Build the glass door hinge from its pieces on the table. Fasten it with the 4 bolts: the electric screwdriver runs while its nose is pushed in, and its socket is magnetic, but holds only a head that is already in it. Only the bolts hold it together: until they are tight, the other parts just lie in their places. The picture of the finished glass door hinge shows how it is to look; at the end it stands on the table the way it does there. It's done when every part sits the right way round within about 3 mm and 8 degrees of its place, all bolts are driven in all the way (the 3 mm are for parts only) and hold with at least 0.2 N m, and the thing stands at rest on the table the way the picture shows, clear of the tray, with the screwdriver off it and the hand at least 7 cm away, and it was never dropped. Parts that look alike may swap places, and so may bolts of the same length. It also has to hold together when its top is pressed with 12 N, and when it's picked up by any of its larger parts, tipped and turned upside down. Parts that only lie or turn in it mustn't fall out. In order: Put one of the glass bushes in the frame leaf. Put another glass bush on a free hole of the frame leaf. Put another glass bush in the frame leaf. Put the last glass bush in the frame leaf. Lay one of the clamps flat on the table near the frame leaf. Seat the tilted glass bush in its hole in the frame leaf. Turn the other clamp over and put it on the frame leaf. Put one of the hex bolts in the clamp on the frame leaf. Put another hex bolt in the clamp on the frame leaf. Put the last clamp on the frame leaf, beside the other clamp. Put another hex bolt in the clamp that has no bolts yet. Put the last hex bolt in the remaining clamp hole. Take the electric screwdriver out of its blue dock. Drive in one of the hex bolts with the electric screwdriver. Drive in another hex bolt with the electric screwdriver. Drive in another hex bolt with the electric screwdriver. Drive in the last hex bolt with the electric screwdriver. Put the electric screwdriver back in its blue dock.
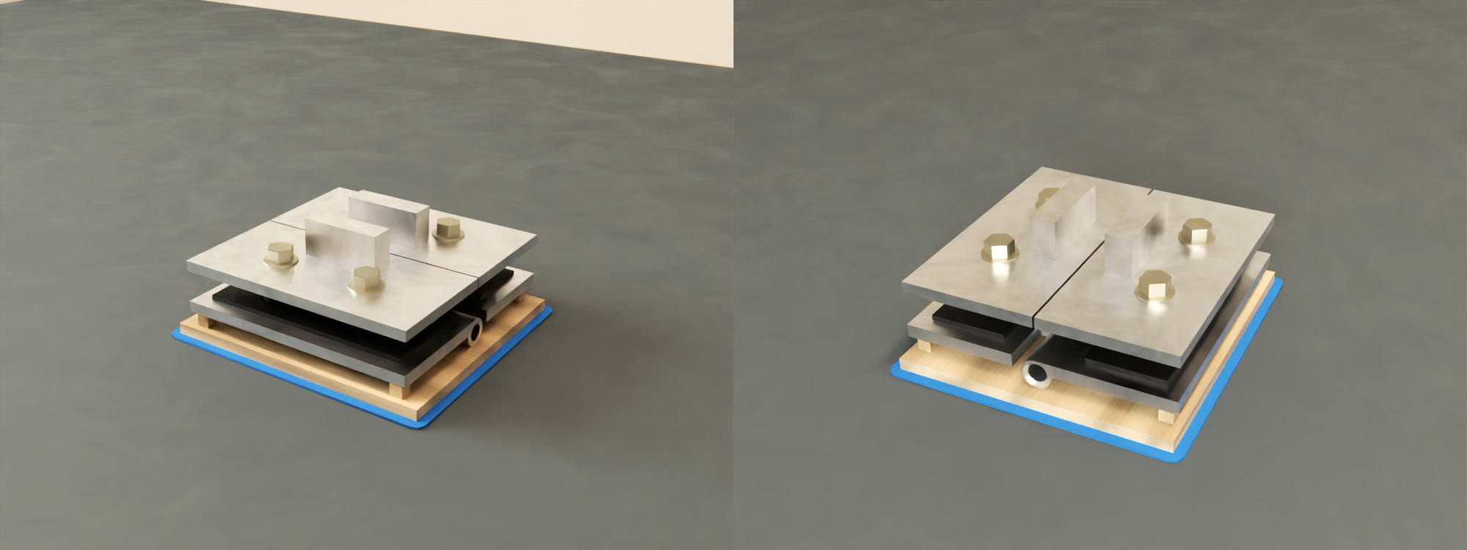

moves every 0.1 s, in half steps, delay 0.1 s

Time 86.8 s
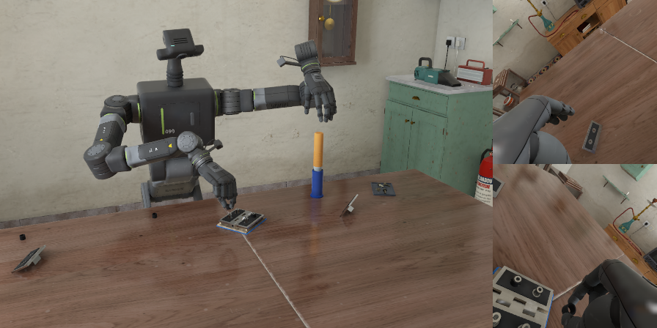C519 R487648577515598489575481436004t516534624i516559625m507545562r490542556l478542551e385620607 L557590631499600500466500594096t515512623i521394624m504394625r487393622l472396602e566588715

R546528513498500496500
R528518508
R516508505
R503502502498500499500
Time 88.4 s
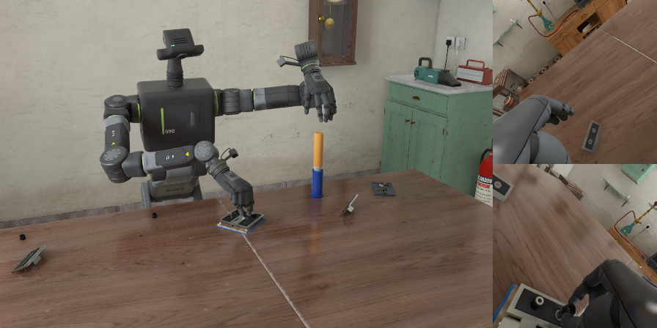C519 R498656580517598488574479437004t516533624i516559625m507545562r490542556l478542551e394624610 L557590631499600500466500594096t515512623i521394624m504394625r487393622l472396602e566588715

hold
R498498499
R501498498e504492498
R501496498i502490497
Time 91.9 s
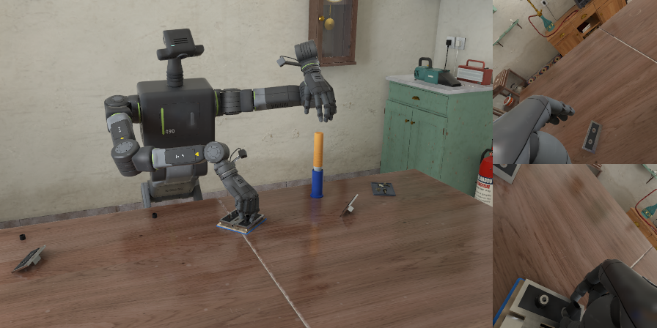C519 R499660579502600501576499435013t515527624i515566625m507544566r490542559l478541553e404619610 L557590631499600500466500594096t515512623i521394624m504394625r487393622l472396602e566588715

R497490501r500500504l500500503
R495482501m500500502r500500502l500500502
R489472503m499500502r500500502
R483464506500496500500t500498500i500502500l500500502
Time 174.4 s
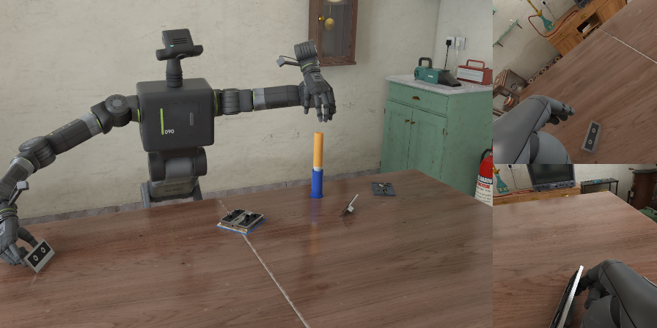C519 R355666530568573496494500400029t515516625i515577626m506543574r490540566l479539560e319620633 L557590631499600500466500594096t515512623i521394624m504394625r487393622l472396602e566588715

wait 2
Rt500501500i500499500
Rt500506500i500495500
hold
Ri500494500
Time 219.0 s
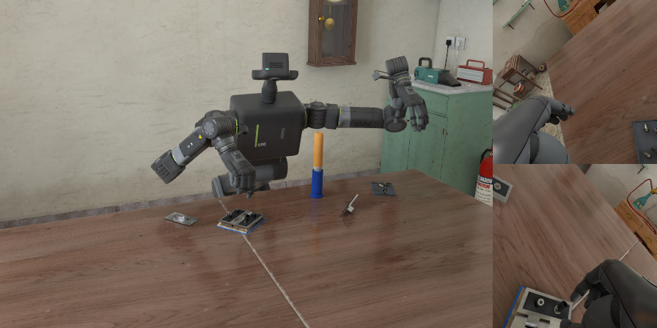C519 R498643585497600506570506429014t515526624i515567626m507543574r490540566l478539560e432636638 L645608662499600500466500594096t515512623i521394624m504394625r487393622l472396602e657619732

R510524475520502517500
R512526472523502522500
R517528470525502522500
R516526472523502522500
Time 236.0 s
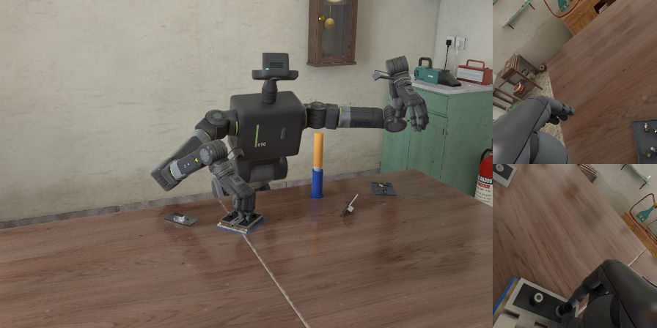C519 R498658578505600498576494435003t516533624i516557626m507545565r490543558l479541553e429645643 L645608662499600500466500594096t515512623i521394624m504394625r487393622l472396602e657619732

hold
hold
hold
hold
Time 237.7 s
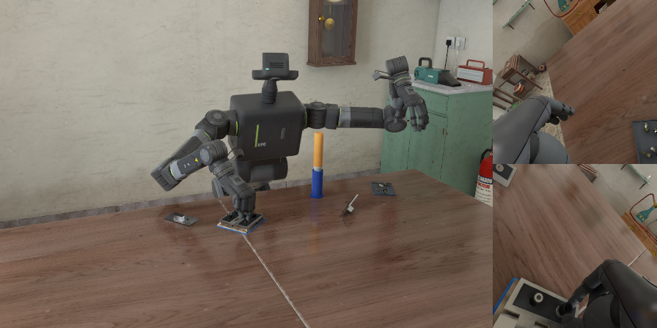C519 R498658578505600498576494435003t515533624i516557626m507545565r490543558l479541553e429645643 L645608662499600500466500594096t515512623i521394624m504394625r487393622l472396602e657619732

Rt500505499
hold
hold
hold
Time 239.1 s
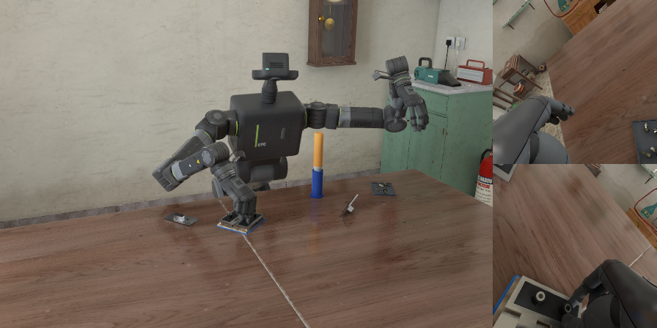C519 R498660577502600501576499435003t515533624i516557626m507545565r490543558l479541553e430645642 L645608662499600500466500594096t515512623i521394624m504394625r487393622l472396602e657619732

Rt500499500i500502500
Rt500499500i499503500
Rt500498500i499504500
Rt500497500i499506500
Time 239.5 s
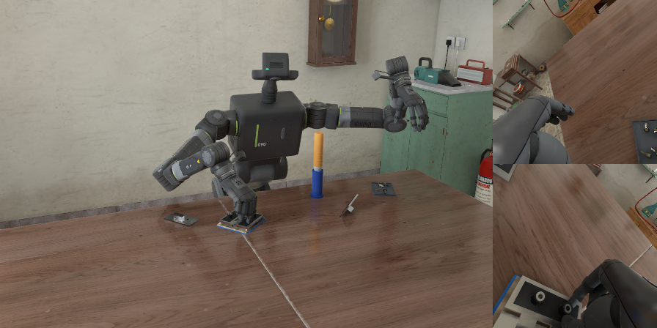C519 R498660577502600501576499435005t515531624i516557625m507545565r490543558l479541553e430645642 L645608662499600500466500594096t515512623i521394624m504394625r487393622l472396602e657619732

Rt500494500i499512500m500499503r500498503l500499502
Rt501496500i499513500m500499504r500498504l500498503
Rt501499501i499512501r500500504l500499505
Rt500501500i500501500m499500502r500500504
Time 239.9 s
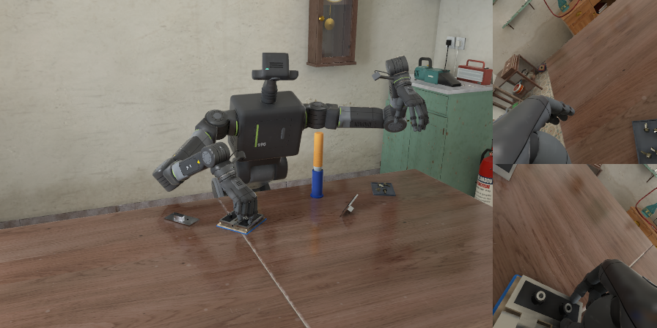C519 R498661577502600501576499435016t515526624i515569625m507544568r490541561l479539555e430645642 L645608662499600500466500594096t515512623i521394624m504394625r487393622l472396602e657619732

R500494502i500497500m499500505l500501503
R500490502t500501500i500496500m500500502l500500502
R500482502m500500502r500500502
R500474502m500500502
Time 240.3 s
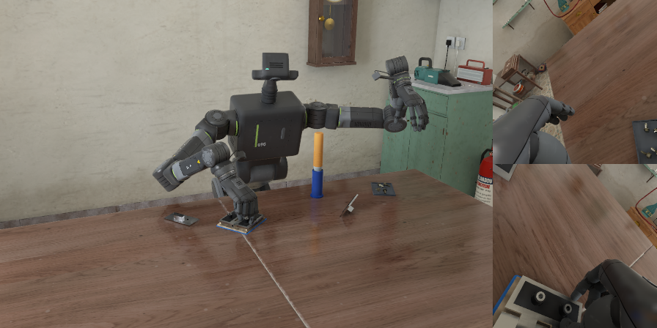C519 R499660577502600501576499435014t515527624i515568625m506544572r490541564l478539559e431645641 L645608662499600500466500594096t515512623i521394624m504394625r487393622l472396602e657619732

R500464502r500499501
R500454502m500500502
R500450500e508472487
R500450500
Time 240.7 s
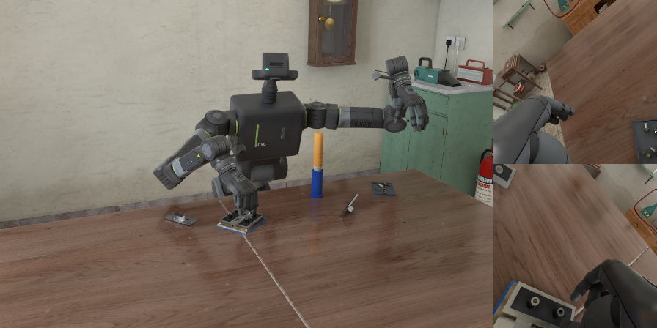C519 R499654578502600501576499435013t515527625i515567625m506543574r490540566l478539559e432642640 L645608662499600500466500594096t515512623i521394624m504394625r487393622l472396602e657619732

R498462500
R498472502
R498484502
hold
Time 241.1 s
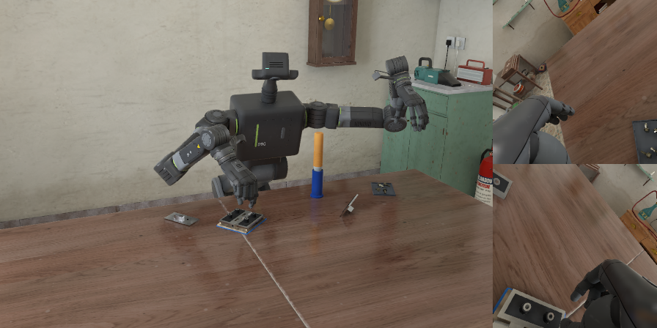C519 R499646577502600501576499435013t515527625i515567625m506543574r490540566l478539559e433638638 L645608662499600500466500594096t515512623i521394624m504394625r487393622l472396602e657619732

hold
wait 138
Li499500500m500510500r500504501
Li497500500m500534493r500524499l501512505
Li495500500m501555471r501558481l505543504
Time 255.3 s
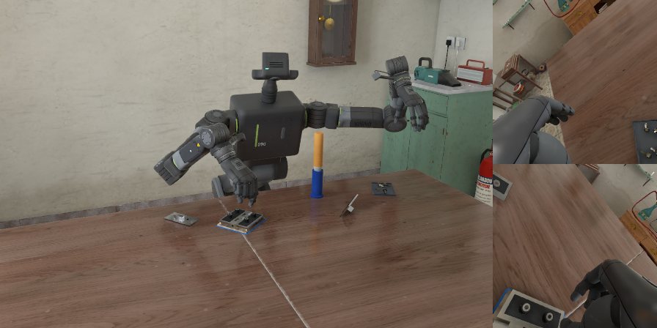C519 R499645577502600501576499435013t515527625i515567625m506543574r490540566l478539559e433638638 L645608662499600500466500594096t515512623i520394624m504408625r487401623l472398604e657619732

Li495500500m502549457r502559455l507563480
Lm502526462r502538451l505550456
Ll503522458
Lm500502493r501501489
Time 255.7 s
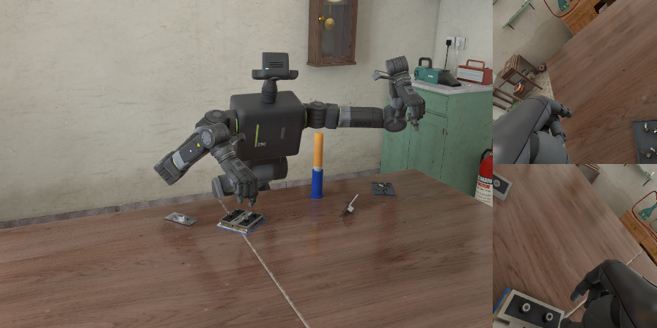C519 R499645577502600501576499435013t515527625i515567625m506543574r490540566l478539559e433638638 L645608662499600500466500594072t515512623i515395624m506456580r489461573l478463568e657619732

Lm500501495l500498493
Lm500500496r501500498l500499496
Lt500498501i500506502r500499495
L493502495500502500500t500493502i500513502
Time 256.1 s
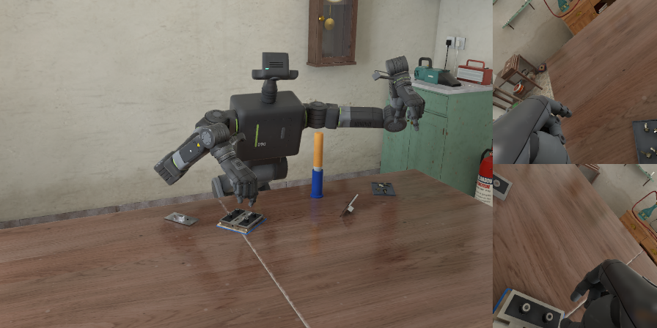C519 R499645577502600501576499435013t515527625i515567625m506543574r490540566l478539559e433638638 L645608662499600500466500594071t515512623i515396624m506456575r490460569l479461560e657619732

L486506488500506502500t500488501i500516501
L474516472499512504500t500487501i500512500e499500496
L464522458497516506500t500490500i500503500e500494498
L454532446497520510500i500503500
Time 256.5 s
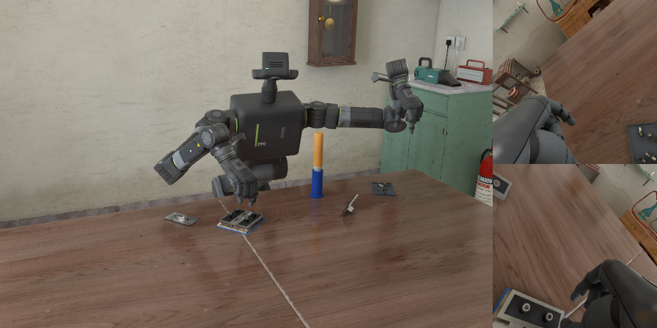C519 R499645577502600501576499435013t515527625i515567625m506543574r490540566l478539559e433637638 L641611657497600499473500596048t515497626i515412626m506456575r490459566l479461560e656618731

L443540437496524512500t500497498i500502500
L440544430498528512500t500499500i500506500m500500499l500500499
L440546430498528512500t501487500i501516499m500500497r500500498l501500498
L440546430498528512500t501478499i502523497r500500497l501500497e484526449
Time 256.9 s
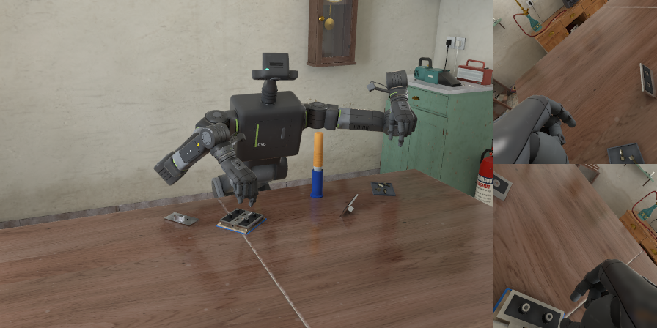C519 R499645577502600501576499435013t515527625i515567625m506543574r490540566l478539559e433638638 L629620643489599500491499600040t515493625i515419626m506456574r490460565l479461559e654623722

L440546430498528512500t500500499i500495500m500500501r500500501l500500501
L442546428498528512500
L446548429500526512500t499512500l500500502
L446548427500526510500e462536429
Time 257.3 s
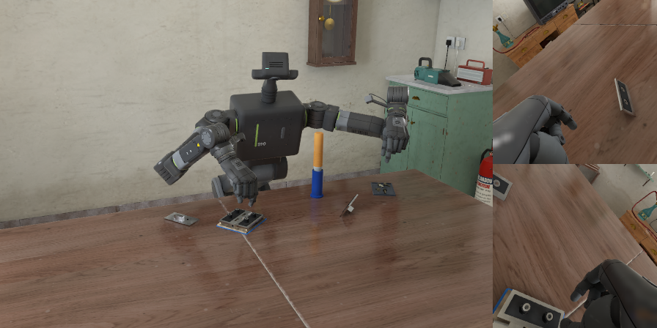C519 R499645577502600501576499435013t515527625i515567625m506543574r490540566l478539559e433638638 L618629630481598502509499600038t515490624i515417626m506456574r490460566l478461560e651627714

L446546427500526510500i500498500
R500496502 L446542429500526510500
L449536434502524510500
L452534440501522508500
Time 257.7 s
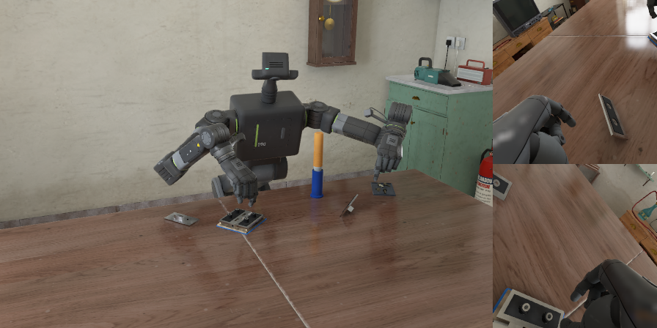C519 R499645577502600501576499435013t515527625i515567625m506543574r490540566l478539559e433637638 L606639613474596509529499596043t515493624i515414626m506456574r490460566l479461560e641634696

L454534444501520508500
L455530451501518508500
L460522457501516506500
L470514471501512504500
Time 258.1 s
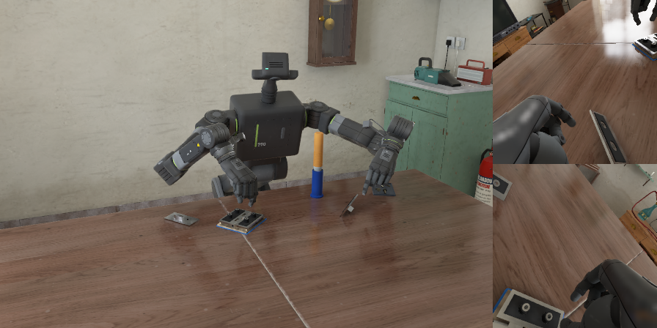C519 R499645577502600501576499435013t515527625i515567625m506543574r490540566l478539559e433637638 L598645603470595514541499591043t515493624i515414626m506456574r490460566l479461560e633635688

L481508481502508502500
L491504491
hold
L500500502
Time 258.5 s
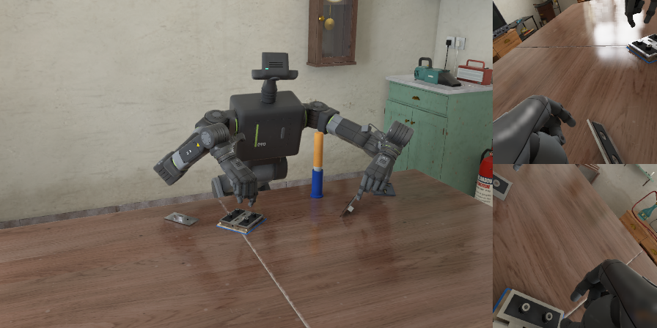C519 R498645577502600501576499435013t515527625i515567625m506543574r490540566l478539559e433637638 L594647599470594516546499589043t515493624i515414626m506456574r490460566l479461560e628634682

hold
hold
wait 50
L501498504500500502500t500495500i500505500
L501502504501500506500i500509500
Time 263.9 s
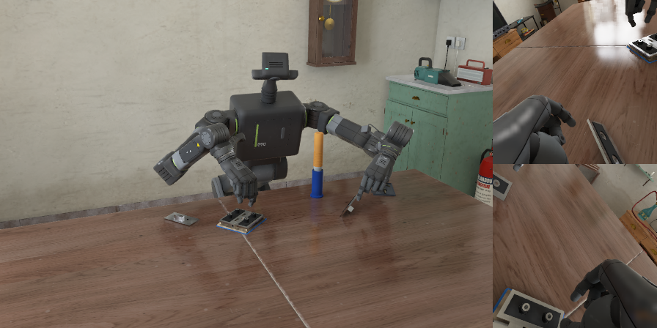C519 R498645577502600501576499435013t515527625i515567625m506543574r490540566l478539559e433637638 L594647599470594516545499589041t515492624i515415626m506456574r490460566l479461560e628634682

L500512502506500513500t500495500i500504500
L498522502509500520500t500496500i500505500
L497530504512500524500
L501538506516500529500t500497500
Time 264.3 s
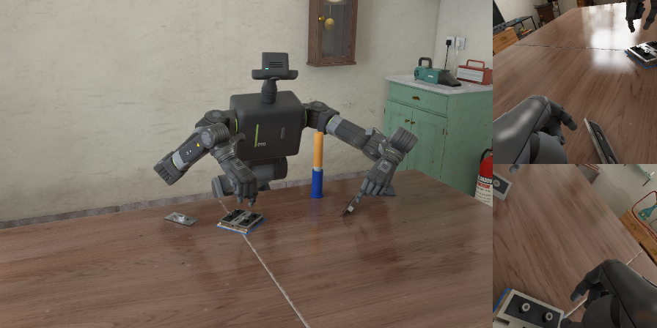C519 R498645577502600501576499435013t515527625i515567625m506543574r490540566l478539559e433637638 L594651600460590521545500589033t515486624i515421626m506456574r490460566l479461560e627636682

L501540506516500531500t500495500i500506499m500500499r500500499l500500499
L499536508512500528500t501490499i501511498m500500497r500500497l500500497
L495530509509498520500t500499500i499499500m500501500r500501500l501500500
L489526508506498511500m500500501r500500501l500500501
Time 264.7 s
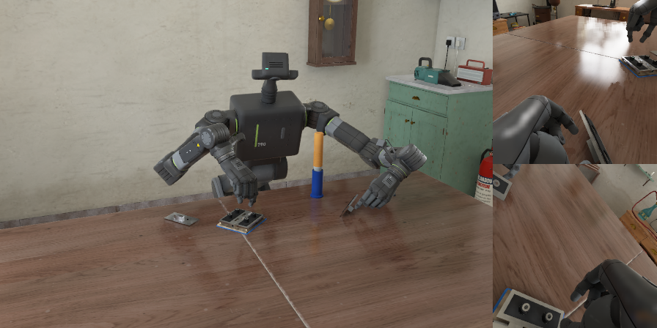C519 R499645577502600501576499435013t515527625i515567625m506543574r490540566l478539559e433638638 L593659601443576529545500589021t515479624i516430625m506456573r490460564l479461558e624643682

L485518508503500507500i499493501
L485514508
L486510510t500501500
L486508510
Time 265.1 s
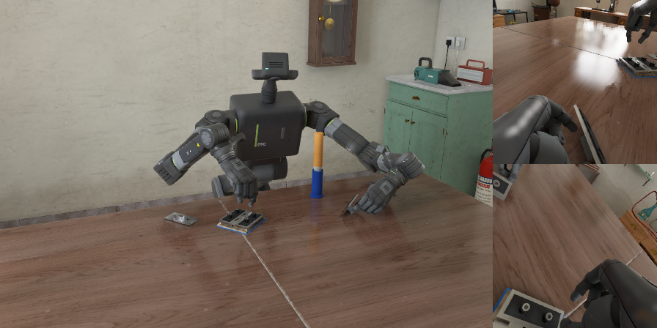C519 R498645577502600501576499435013t515527625i515567625m506543574r490540566l478539559e433637638 L589662602440574531545500589028t515483624i515423626m506456574r490460566l478461560e624646683

L488506510
L491504509
L493502507
L495500505
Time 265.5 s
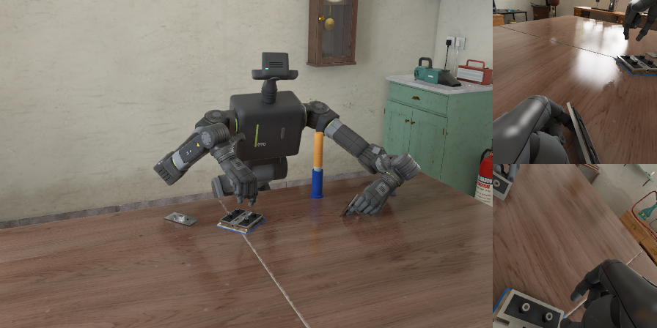C519 R498645577502600501576499435013t515527625i515567625m506543574r490540566l478539559e433637638 L587664604440574530545500589029t515483624i515423626m506456574r490460566l478461560e624648685

L495500503
L497500504
Lt500501500
Lt500497500i500503500
Lt500495500i500505500
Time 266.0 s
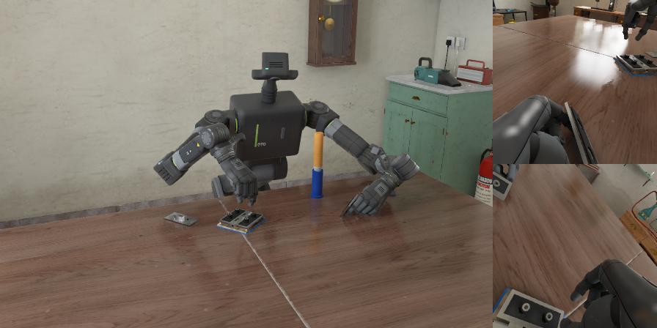C519 R498645577502600501576499435013t515527625i515567625m506543574r490540566l478539559e433637638 L587664604440574531545500589029t515483624i515423626m506456574r490460566l478461560e624648685

Li500506500
Li500506500
L500498502t499496500i500506500
Lt499496500i500506500
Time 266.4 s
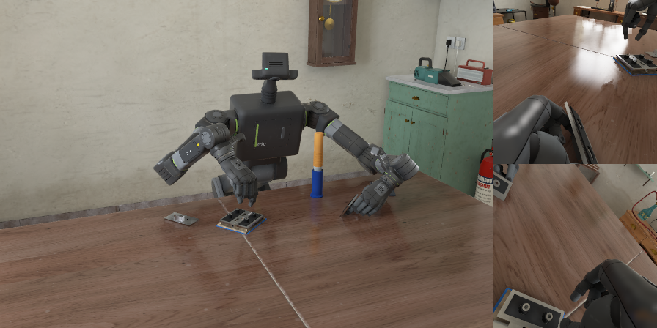C519 R498645577502600501576499435013t515527625i515567625m506543574r490540566l478539559e433638638 L587664604440574531545499589022t516480624i515430626m506456574r490460566l478461560e624649685

Lt499495500i500501500
Lt499495500
Lt499498499i500504499
Lt500490498i501513497m500500499r500500499l501500499
Lt501482495i503521494m500500497r500500497l501500497
Lt502477494i504525492
Lm500500497r500500497l501500497
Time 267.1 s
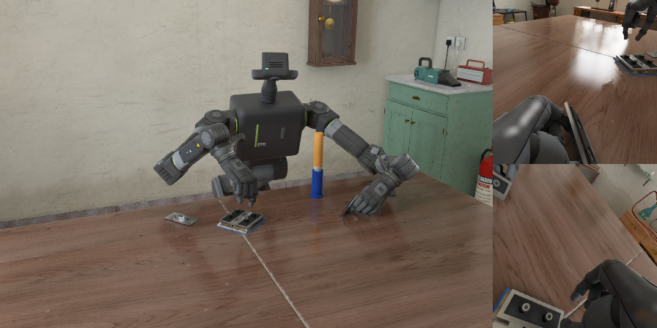C519 R498645577502600501576499435013t515527625i515567625m506543574r490540566l478539559e433638638 L587664604440574531545500589018t516477624i515433625m506456573r490460565l479461559e624649685

Lm500500497r500500497l501499497
Lm500500497
Lm500500497r500500497l500500498
Lm500500497r500500497l500500498
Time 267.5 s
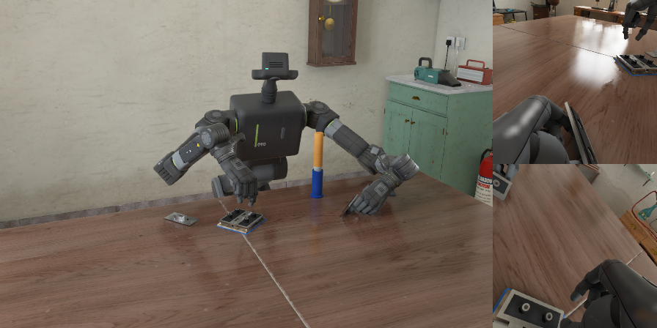C519 R498645577502600501576499435013t515527625i515567625m506543574r490540566l478539559e433637638 L587664604440574531545499589017t516477624i516433626m506456569r490460561l479460555e624649685

Lm500500497l500500498
Lm500500497r500499498l500499498
Lm500500497
Lm500499498r499499498
